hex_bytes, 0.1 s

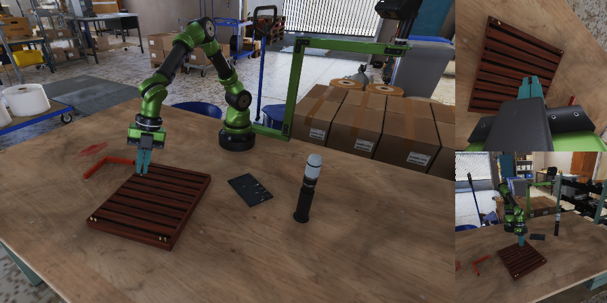R -242 423 563, -23 94 -23, -93 -29 -22, 6. Camera 586, 0 54 84, 100 -1 0

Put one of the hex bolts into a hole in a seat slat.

78E8C88AD84082C935FFF
